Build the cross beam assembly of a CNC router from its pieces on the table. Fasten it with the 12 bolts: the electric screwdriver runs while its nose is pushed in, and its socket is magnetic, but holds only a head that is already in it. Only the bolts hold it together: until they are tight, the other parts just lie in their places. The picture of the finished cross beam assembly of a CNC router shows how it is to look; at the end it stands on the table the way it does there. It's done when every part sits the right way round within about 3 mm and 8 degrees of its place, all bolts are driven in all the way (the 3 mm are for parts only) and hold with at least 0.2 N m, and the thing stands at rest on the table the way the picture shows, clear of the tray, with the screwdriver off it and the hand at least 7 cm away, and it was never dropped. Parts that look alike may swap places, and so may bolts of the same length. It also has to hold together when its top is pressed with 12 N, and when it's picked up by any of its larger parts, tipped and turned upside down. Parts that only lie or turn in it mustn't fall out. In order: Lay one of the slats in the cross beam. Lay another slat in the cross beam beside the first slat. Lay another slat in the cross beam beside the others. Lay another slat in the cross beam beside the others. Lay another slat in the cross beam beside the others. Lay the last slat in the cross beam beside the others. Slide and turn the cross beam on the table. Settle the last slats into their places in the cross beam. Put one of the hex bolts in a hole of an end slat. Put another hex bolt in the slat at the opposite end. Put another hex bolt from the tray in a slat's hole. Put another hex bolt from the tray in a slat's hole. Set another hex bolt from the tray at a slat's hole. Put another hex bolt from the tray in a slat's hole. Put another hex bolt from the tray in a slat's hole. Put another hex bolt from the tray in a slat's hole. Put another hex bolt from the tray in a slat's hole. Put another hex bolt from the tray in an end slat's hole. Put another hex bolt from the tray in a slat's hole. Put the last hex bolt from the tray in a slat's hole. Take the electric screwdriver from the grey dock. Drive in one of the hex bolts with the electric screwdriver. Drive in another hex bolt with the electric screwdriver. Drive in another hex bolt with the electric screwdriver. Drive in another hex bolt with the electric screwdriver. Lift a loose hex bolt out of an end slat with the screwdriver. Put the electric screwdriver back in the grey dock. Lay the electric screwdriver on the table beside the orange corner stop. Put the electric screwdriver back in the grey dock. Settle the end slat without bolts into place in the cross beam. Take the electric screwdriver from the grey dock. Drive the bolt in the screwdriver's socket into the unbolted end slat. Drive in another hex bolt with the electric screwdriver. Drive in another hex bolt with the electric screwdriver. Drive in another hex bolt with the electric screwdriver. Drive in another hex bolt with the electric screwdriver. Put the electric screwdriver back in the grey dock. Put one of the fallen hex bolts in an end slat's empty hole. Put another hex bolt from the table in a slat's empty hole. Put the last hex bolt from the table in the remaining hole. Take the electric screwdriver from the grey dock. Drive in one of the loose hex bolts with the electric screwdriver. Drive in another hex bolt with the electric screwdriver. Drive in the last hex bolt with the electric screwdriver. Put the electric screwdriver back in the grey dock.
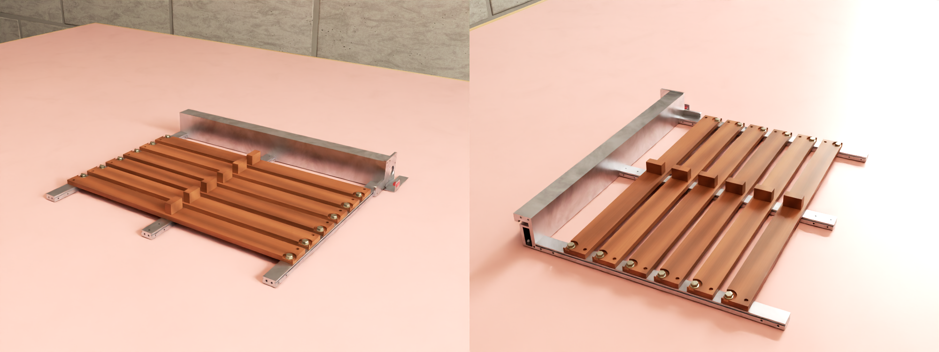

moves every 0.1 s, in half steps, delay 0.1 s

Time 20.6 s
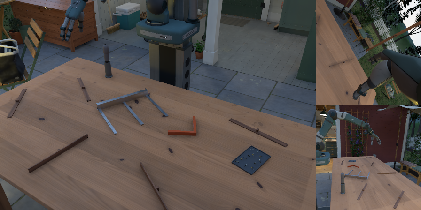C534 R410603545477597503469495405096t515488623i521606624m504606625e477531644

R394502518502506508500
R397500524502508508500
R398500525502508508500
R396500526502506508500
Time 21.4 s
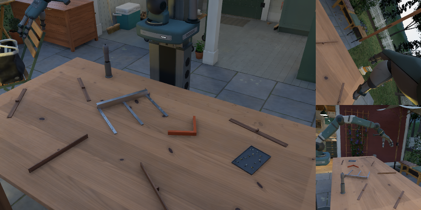C534 R365603556467594510459496409096t515488623i521606624m504606625e457543637

R405500547504508507500
R404502549504508507500
R406502553504506507500
R411502555504506507500
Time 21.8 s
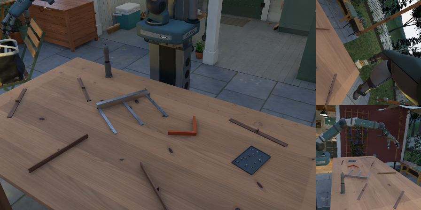C534 R344603566464592515454497411096t515488623i521606624m504606625e446552637

R413506558504508507500
R414512560503508505500
R417526561503508505500
R423544560505506504500
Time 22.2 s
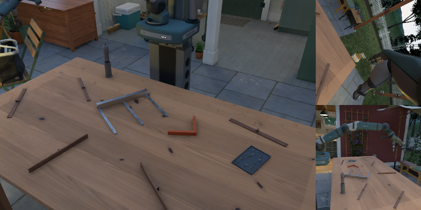C534 R325605578461590520449497414096t515488623i521606624m504606625e435564638

R438564549505504504500
R454582536504502507500
R472594524504498507500
R491600514505496504500
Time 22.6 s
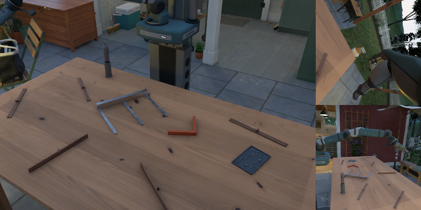C534 R313620588459588524447498415096t515488623i521606624m504606625e427576640

R499604507505496504500
R502604504503496505500
R503604501502496504500
R502604499504496503500
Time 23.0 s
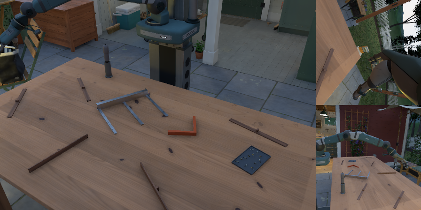C534 R313643589455586525450499414096t515488623i521606624m504606625e426578641

R501606497
R500604500
R500602500
R500602500
